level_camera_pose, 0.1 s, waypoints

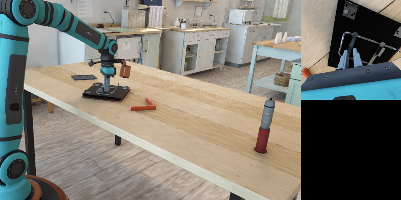R -201 489 1579, 0 100 0, -39 0 92, 15. Base. Camera 1297, 2 32 95, 100 -7 0
R450622645500600500461500592015 B500500500

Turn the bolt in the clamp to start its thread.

R449622645500600500461500592015
